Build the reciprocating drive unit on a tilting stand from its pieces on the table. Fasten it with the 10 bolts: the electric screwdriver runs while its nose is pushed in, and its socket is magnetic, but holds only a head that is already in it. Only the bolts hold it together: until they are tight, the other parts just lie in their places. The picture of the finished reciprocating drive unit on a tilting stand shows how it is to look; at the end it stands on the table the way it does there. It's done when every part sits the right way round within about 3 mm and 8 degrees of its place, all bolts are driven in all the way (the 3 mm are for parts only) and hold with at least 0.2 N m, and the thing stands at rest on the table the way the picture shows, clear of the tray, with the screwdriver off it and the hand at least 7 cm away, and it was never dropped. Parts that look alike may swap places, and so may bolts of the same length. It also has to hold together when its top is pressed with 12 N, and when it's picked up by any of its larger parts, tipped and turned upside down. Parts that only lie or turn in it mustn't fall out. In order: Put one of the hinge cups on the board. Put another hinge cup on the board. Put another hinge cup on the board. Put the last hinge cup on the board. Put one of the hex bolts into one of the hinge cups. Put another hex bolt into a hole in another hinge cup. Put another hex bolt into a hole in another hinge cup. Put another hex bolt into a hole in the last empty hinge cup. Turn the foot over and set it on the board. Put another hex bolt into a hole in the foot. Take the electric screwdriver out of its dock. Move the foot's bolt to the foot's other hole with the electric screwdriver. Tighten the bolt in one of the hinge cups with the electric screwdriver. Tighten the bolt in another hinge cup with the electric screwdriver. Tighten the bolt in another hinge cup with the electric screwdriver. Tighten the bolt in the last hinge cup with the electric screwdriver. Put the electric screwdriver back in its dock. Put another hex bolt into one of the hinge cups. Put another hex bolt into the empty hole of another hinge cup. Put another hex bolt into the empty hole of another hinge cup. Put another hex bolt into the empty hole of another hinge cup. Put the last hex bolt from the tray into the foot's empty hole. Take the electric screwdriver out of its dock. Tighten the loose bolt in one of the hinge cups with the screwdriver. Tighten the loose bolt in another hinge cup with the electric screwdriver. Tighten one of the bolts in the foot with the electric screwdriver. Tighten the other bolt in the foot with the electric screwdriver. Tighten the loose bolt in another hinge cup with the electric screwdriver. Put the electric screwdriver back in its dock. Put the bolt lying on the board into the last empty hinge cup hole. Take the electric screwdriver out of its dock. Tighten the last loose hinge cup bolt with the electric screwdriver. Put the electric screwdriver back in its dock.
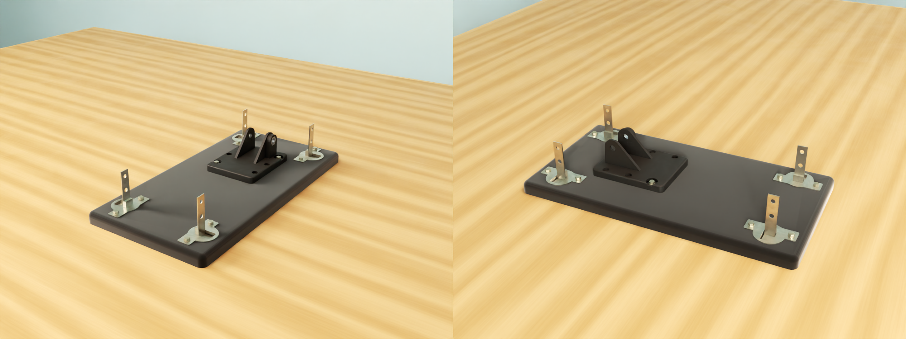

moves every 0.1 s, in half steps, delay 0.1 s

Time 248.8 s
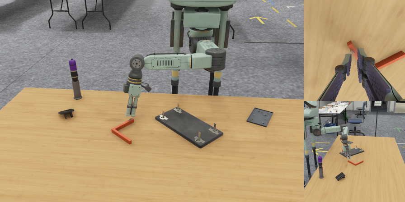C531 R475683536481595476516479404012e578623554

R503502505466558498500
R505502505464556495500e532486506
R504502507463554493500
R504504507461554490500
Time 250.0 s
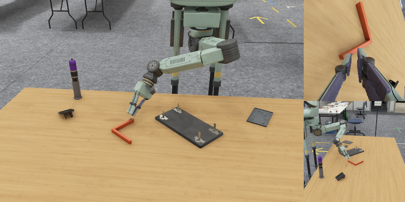C531 R478685539451562439425434493012e590613557

R505500505448536475500
R504500507448534475500
R504500507447532474500e489508495
R506502508445530474500e492518492
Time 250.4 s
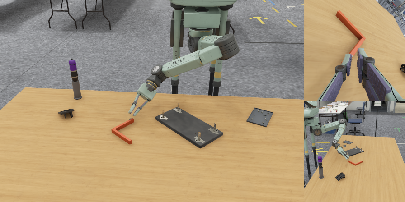C531 R479685540444547432419453535012e587610558

R507502506445526472500e485520492
R505502505445522472500e485524492
R501506502448518475500
R500510500460514480500
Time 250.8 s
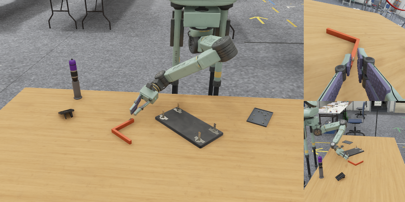C531 R480686541440531427421488560012e584614556

R497514497474508487500
R496518493487504493500
R496518493
R497510495
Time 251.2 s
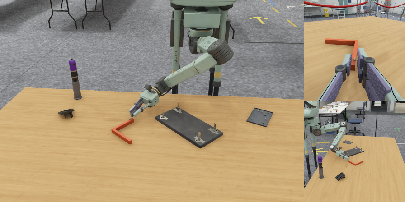C531 R479689540438525426423500564012e580616555

hold
hold
R500500500
hold
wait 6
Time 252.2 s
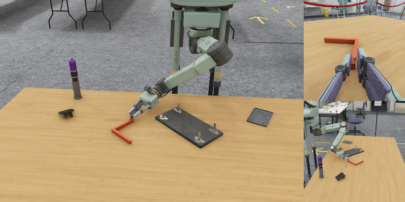C531 R479689540438526426423500564012e580616555

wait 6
R497502497500502500500
R495502497
R494504492500504500500
R492504492500506500500
R494504490
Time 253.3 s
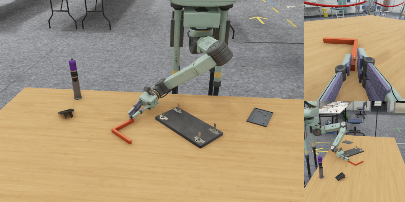C531 R478690539437526427424500566012e580617555

R498504493
R499504496
R499502498
hold
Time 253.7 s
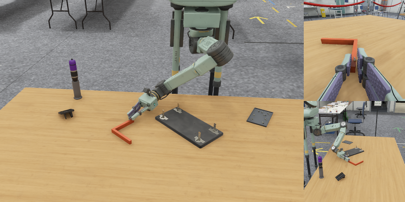C531 R477691538436525428425500566012e580617555

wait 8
R500502500500500500488
hold
hold
hold
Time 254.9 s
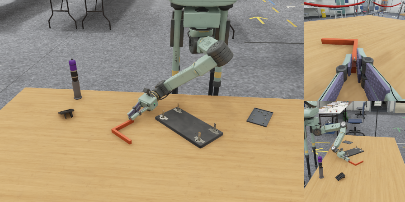C531 R477691538436525428425500566006e580617555

hold
hold
hold
hold
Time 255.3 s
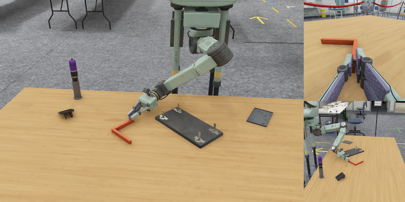C531 R477691538436525428425500566006e580617555

hold
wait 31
R500500498
R500498498
R500492498
